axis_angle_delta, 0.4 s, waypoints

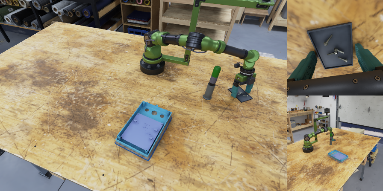R 71 561 775, 16 14 -98, -66 75 0, 89. Camera 924 304 1481, -65 -26 -72, -36 93 -2

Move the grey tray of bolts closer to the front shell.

position: 0.0 0.0 0.3; rotation: 0.91 0.38 0.16 0.1; gripper: 6.8
